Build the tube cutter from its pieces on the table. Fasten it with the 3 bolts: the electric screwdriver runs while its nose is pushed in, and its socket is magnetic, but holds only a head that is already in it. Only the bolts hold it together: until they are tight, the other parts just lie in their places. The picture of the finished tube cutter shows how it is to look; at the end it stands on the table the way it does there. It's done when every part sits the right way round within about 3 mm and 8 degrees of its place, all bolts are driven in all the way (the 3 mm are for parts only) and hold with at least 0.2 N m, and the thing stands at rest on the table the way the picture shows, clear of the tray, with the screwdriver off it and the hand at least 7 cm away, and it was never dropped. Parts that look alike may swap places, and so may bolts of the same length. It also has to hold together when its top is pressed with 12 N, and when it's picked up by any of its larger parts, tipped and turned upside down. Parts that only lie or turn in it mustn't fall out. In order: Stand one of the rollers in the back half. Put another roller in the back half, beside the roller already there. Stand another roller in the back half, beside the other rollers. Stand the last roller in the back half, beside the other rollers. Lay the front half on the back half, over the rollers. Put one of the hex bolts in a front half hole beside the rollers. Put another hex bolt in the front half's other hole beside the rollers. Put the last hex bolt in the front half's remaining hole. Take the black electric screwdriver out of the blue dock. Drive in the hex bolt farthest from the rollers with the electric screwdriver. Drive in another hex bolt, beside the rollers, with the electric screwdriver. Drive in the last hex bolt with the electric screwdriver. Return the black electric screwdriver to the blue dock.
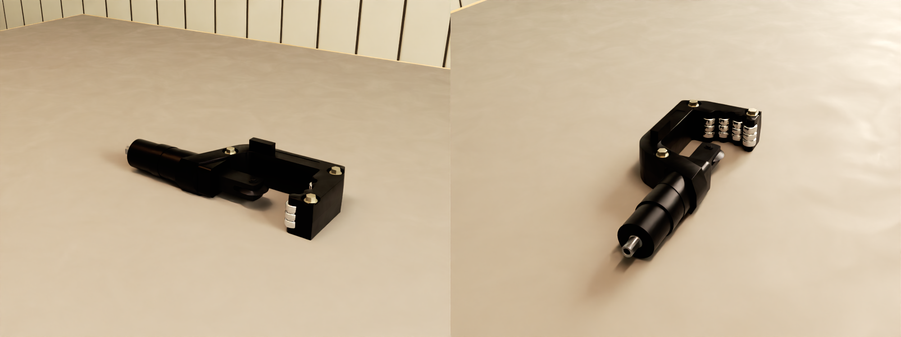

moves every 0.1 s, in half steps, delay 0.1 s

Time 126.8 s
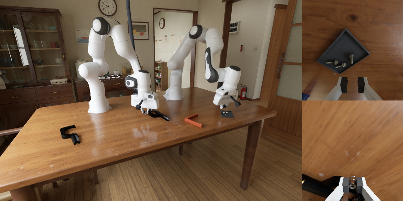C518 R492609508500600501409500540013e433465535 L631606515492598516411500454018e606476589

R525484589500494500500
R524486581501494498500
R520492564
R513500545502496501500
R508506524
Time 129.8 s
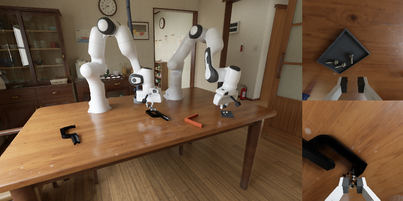C518 R499607532503600500407503536014e435464544 L631606515492598516411500454018e606476589

hold
hold
R500502500
hold
R500502500
hold
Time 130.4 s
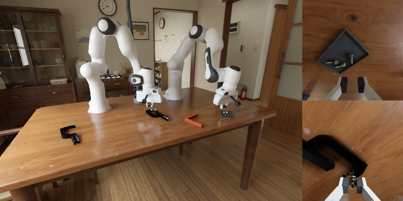C518 R499608532503600500407503536014e436465544 L631606515492598516411500454018e606476589

R500502500
R502502501
R502504501
R500502500
R500502500
hold
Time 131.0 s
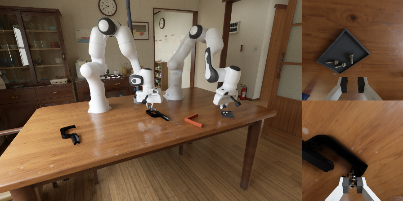C518 R499609532503600500407503536014e436465544 L631606515492598516411500454018e606476589

R500502500
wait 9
R500500500500500500509
hold
R500504500
R500508500
R500510500
R500512500
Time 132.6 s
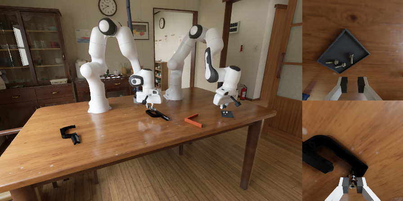C518 R499610532503600500407503536014e437466543 L631606515492598516411500454018e606476589

R500512500
R500512500
R500512500
R499510502
R499508502
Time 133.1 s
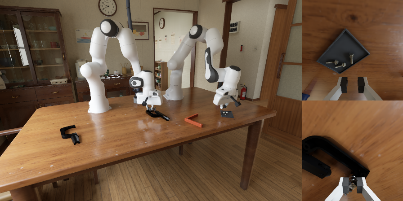C518 R499613532503600500407503536014e440468543 L631606515492598516411500454018e606476589

hold
hold
hold
hold
hold
hold
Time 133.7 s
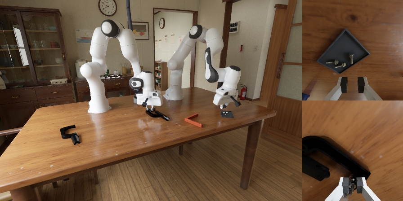C518 R499614532503600500407503536014e441468543 L631606515492598516411500454018e606476589

hold
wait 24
R498500499500500500515
R498500499500500500505
hold
hold
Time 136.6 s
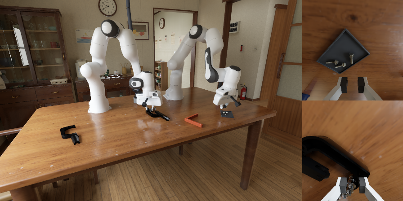C518 R499614532503600500407503536028e441468543 L631606515492598516411500454018e606476589

hold
hold
hold
R502494501
R500488500
R495480493500498500500
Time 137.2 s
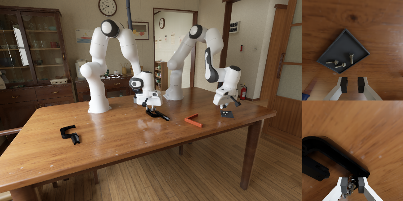C518 R499614532503600500407503536019e441468543 L631606515492598516411500454018e606476589

R485474481500496500500
R470472462500492500500
R455478446499488502500
R441486430501484503500
R435490420502482501500
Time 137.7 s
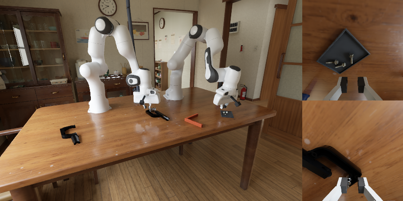C518 R493608525503600499405503530019e432463541 L631606515492598516411500454018e606476589

R430492418500482500500
R429494422499480502505
R427496423499480502500
R422498423499482502500
R416498426499482502500
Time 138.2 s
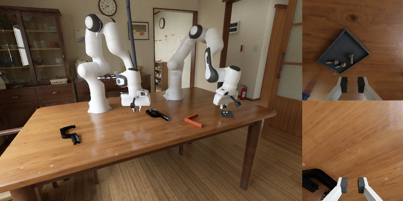C518 R475606505503600501401503512019e422460535 L631606515492598516411500454018e606476589

R412500429499482502500
R412500431499482502500
R412498431499482502500
R412496435499482502500
R411498437499482502500
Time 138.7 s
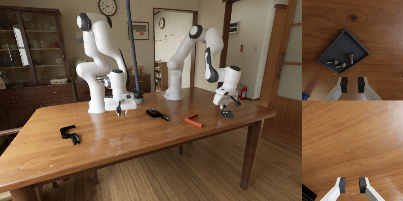C518 R452605486502600501400503494024e414459530 L631606515492598516411500454018e606476589

R409500441499480502500
R407498440499482502500
R406498442499482502500
R405500443499482502500
R405502448499482502500
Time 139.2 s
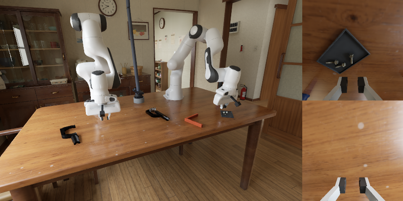C518 R429605471502600501403502476024e406459526 L631606515492598516411500454018e606476589

R405500452499482502500
R402500455498480504500
R398500458499480502500
R395500463499482502500
R397498464497482501500
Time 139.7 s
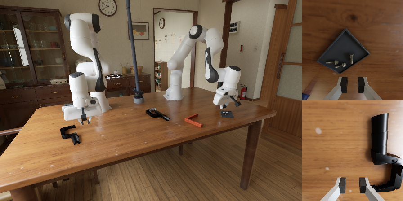C518 R403605459501600501409501458024e399461520 L631606515492598516411500454018e606476589

R406496469497484501500
R417496474499486502500
R438496480499490502500
R460500486499494502500
R481502493
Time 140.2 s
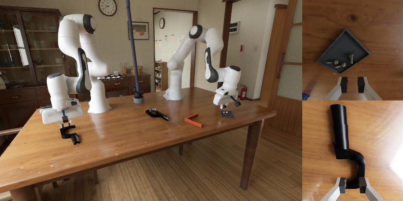C518 R380604451501600500416501445024e391462517 L631606515492598516411500454018e606476589

hold
R500498500
hold
hold
hold
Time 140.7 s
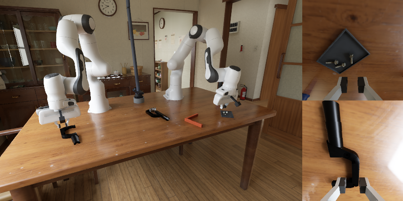C518 R378604450500600500417500444024e391463516 L631606515492598516411500454018e606476589

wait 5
R500502500
R498508499
R499516497
R499526497500498500500
R499534497
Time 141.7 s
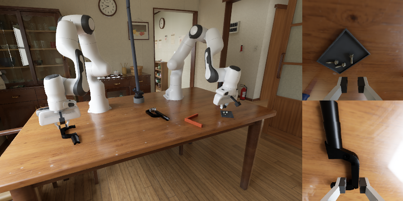C518 R378606450500600500417500444024e390464515 L631606515492598516411500454018e606476589

R498536499
R498530499
R498518499
R500510500
R500504500
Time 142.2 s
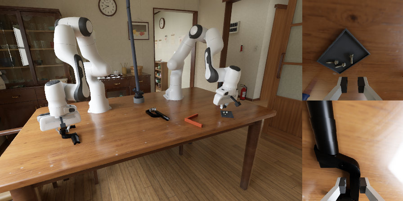C518 R377614449500600500417500444024e389468507 L631606515492598516411500454018e606476589

hold
hold
R500500500500500500476
hold
hold
hold
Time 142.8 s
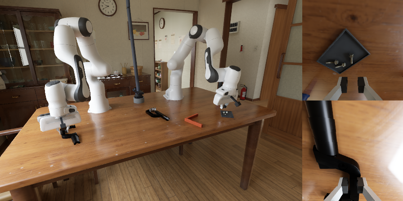C518 R377614449500600500417500444009e389468507 L631606515492598516411500454018e606476589

hold
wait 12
R500496500
R500490500
R506480501
R516474504
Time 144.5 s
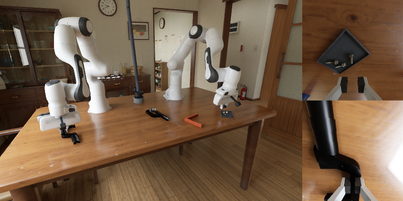C518 R377613450500600500417500444007e389468507 L631606515492598516411500454018e606476589

R538470510
R559474516
R580480523
R593486524503502499500
R597490524
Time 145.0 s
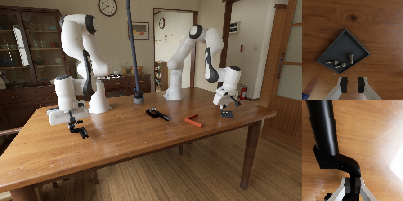C518 R391607453500600500417500444007e394463515 L631606515492598516411500454018e606476589

R597492529
R597494533500500500500
R598494536
R597496540501502498500
R596498541
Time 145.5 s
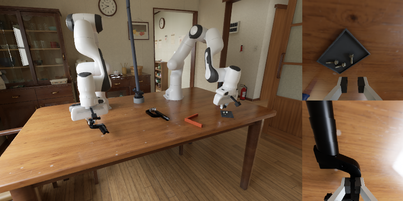C518 R417605462499600500416499446007e403461521 L631606515492598516411500454018e606476589

R597498542
R596498546500500500500
R596494546
R596494546501502498500
R594494545
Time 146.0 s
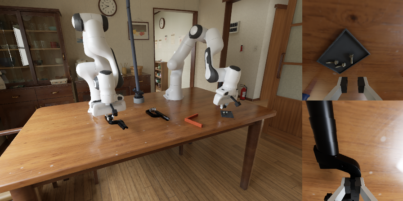C518 R442604473499600500415499447007e410460525 L631606515492598516411500454018e606476589

R593494547
R590494548500500500500
R589494549
R586496552501502498500
R582498555
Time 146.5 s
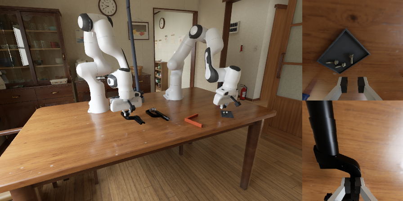C518 R466603486499600500414499449007e417460529 L631606515492598516411500454018e606476589

R580496558
R583494562501500498500
R583492566
R581492570500502500500
R579494566
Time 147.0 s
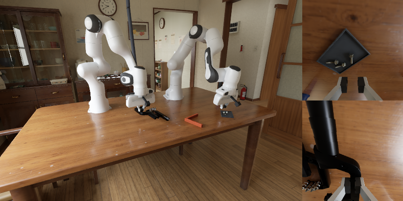C518 R487602502499600500413499450007e424462532 L631606515492598516411500454018e606476589

R574498562
R560502550
R544504538501500498500
R526508520
R512508508
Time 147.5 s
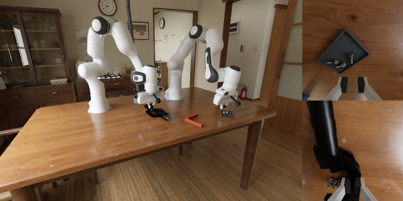C518 R503602515499600500413499451007e431464535 L631606515492598516411500454018e605476589

R504506502
hold
hold
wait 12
R500504500498500499500
R500508500
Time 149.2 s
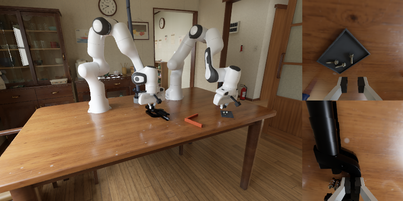C518 R504604516499600500413499451007e433465534 L631606515492598516411500454018e606476589

R499510502497500501500
R502508501496500500500
R502508501
R500508500
R500508500
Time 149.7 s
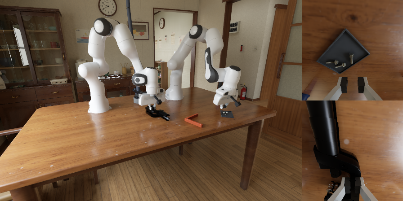C518 R504606516499600497413498451007e435466534 L631606515492598516411500454018e606476589

R500508500
R500508500
R500508500
R500506500
R500504500
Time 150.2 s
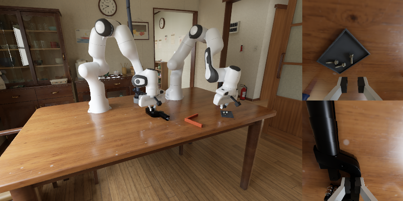C518 R504608516499600497413498451007e437468533 L631606515492598516411500454018e606476589

R500502500
R500502500
R498502499
R498502499
hold
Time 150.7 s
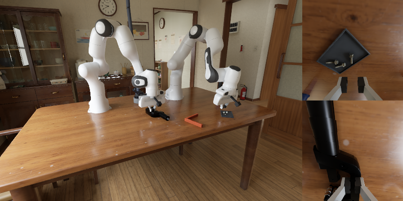C518 R504609516500600498413499451007e437468533 L631606515492598516411500454018e606476589

R500502500
hold
R502502501
hold
hold
R501500498
hold
R500502500
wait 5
Re507500513
hold
hold
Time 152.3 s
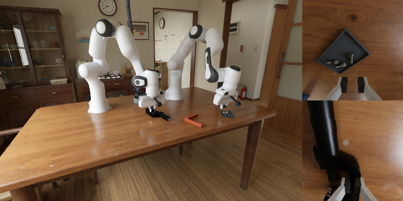C518 R504609516499600498413498451007e438468534 L631606515492598516411500454018e606476589

hold
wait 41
L501504498
L504510493504498502500
L507518490508498506500
L510526485512498508500
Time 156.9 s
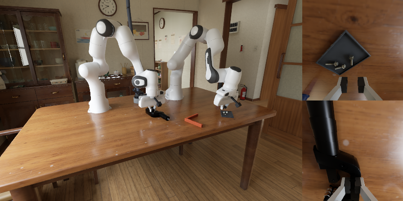C518 R504609516499600498413498451007e438468534 L631608514491598518411500453018e606477589

L510532485513500506500
L505532485511500505500
L505526489
L504522496
L503514499
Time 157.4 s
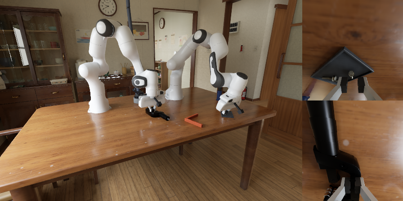C518 R504609516499600498413498451007e438468534 L633615511486596526412500453018e611486583

L500508500500500500500
L500504500
hold
L500502500
L500500500500500500481
hold
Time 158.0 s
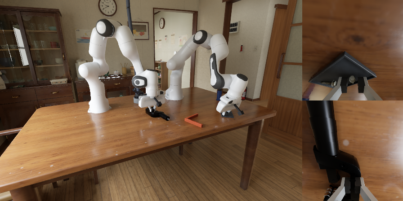C518 R504609516499600498413498451007e438468534 L633617511486596526412500453018e612488582

hold
hold
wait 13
R500502500500500500514 L500498500
R500502500500500500513 L500492500
R500500500 L496484498500498500500
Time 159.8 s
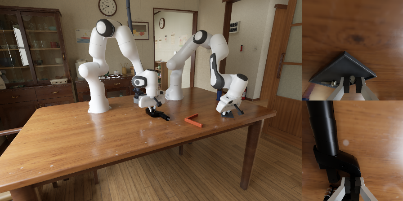C518 R504609516500600498413499451007e438468534 L633617511486596526412500453011e612488582

R500494500 L486472497496494498500
R496486498 L471462495494490495500
R491472496 L453454492487482491500
R481462488500500500510 L432454488483476489500
R466454474 L418454486479470485500
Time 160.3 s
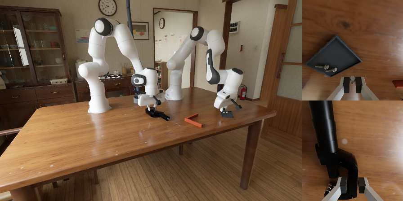C518 R503606515500600498413498451020e436466535 L626608510488598518417500444011e607481585

R449452459 L408454483478468482500
R436456445 L404456481479466480500
R428460439 L403458480481466479500
R424462437502502501500 L403464483482466478500
R426460438 L403470489483466476500
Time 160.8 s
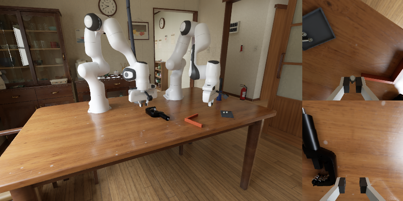C518 R488594503500600498413499451026e420459539 L602596505504600498439500421011e589467589

R426460438 L400480494484466474500e417478501
R429458437 L397488500487468473500e416484498
R427458436 L395492503489468472500
R427460436501500503500 L395496508489466472500
R425460435 L391498512492464471500
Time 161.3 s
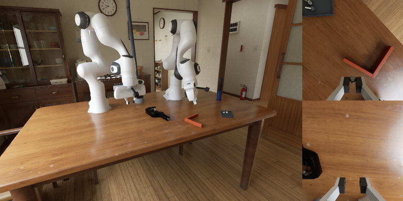C518 R468583487500600499413500451026e405455545 L575592505530595490467501406011e568462590

R424460433502500501500 L392500515495464470500
R424458433 L392498519496466469500
R426458434 L394498525497466470500e444514478
R427456432 L393496527499466470500
R428458435 L394498529502464470500
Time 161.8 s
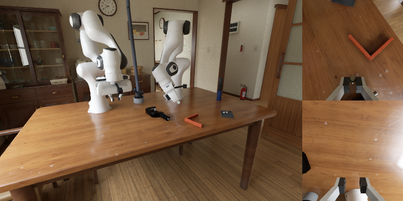C518 R449573470501600500413501451026e395454550 L547592509556583499499500400011e555463586

R433464442501502503500 L393502534505464469500
R444470452 L393506538506464470500
R461478467 L398512543510466471500
R476486481500500500500 L401518546512464472500
R488494492 L404524548513464471500
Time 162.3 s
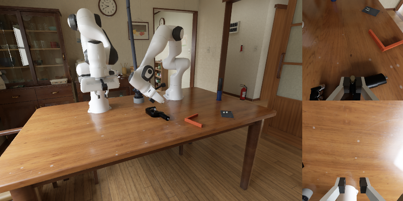C518 R435565458500600501413501451026e391454551 L521593519572565523531500405011e540474575

R497500496 L408528550514464471500
L414532551517466475500
L423532546517470479500
L439528537514476485500
L459524524510484489500
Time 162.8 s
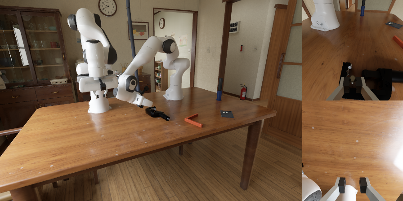C518 R434565458500600501413501451026e391454551 L498599531574545551557500418011e524495564

L479518510505490494500
L491512504
hold
hold
hold
hold
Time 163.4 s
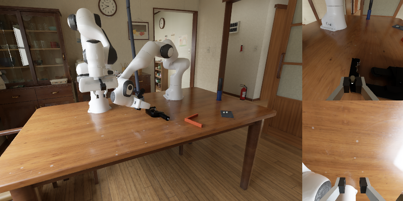C518 R434565457500600501413501451026e391454551 L494602533572540556561500421011e520503562

hold
hold
hold
hold
L500500500500498500500
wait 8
L500502500
L501506498
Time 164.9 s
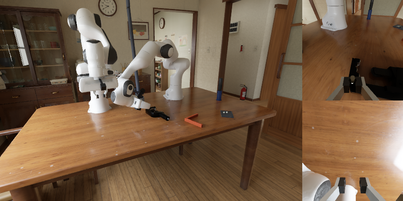C518 R434565458500600501413501451026e391454551 L494603533572540557562500422011e520503561

L501508498
L500506500
L500504500
hold
L500502500
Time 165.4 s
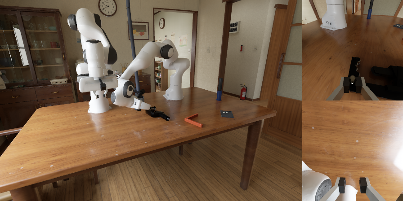C518 R434565458500600501413501451026e391454551 L494604533572540557562500422011e520504561

hold
L500502500
L500502500
hold
L500502500
L499502502
L499502502
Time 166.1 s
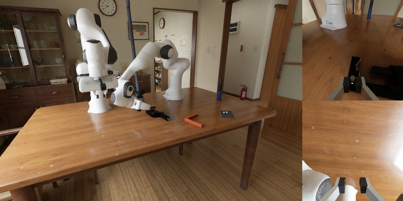C518 R434565458500600501413501451026e391454551 L494605533572540557562500422011e520504561

L498502499
hold
L501502498
L502500501
hold
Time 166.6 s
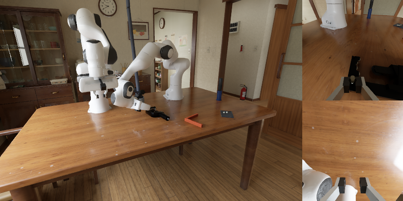C518 R434565458500600501413501451026e391454551 L494605533572540557562500422011e520505561

L499500502
L498502499
hold
L500502500
hold
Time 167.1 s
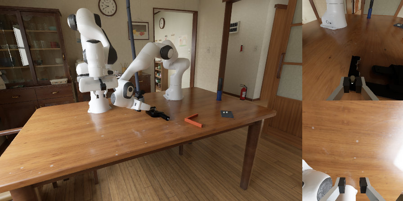C518 R434565458500600501413501451026e391454551 L494605533572540557562500422011e520505561

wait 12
L500502500
L500504500
L500506500
L500508500
L500508500
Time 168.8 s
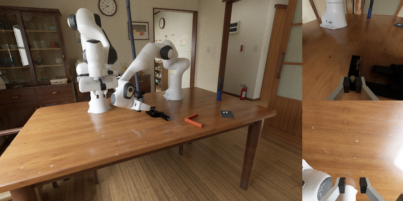C518 R434565458500600501413501451026e391454551 L494606533572540557562500422011e520506561

L500506500
L500504500
hold
hold
hold
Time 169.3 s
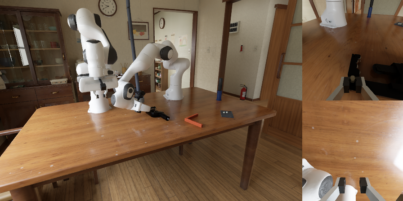C518 R434565458500600501413501451026e391454551 L494607533572540557562500422011e519506560

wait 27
L500500500500500500514
L500500500500500500506
hold
hold
L500498500
L500492500
L502484501
